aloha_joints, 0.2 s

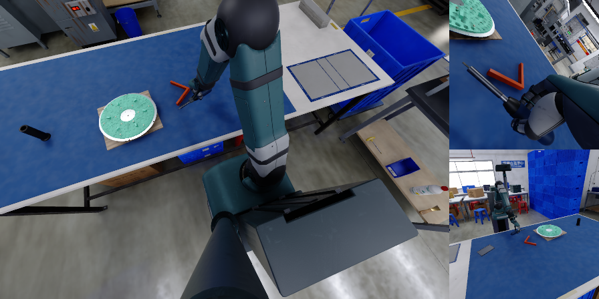R joints -11 25 124 -8 -9, 564 105 85, 6 -8 -99, 95 31 3, 24, tips 16 29 123, 22 68 125, 4 69 125. Torso joints 559. Base. Camera -7 155 725, 34 -12 -93, -33 -95 0
[-0.188, 0.441, 2.158, -0.146, -0.156, 0.25, 0.016, 0.029, 0.123, 0.022, 0.068, 0.125, 0.004, 0.069, 0.125, 0.559, 0.000, 0.000, 0.000]

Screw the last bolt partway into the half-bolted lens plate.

[-0.235, 0.436, 2.099, -0.145, -0.255, 0.10, 0.018, 0.053, 0.115, 0.020, 0.050, 0.119, 0.004, 0.061, 0.122, 0.559, 0.000, 0.000, 0.000]
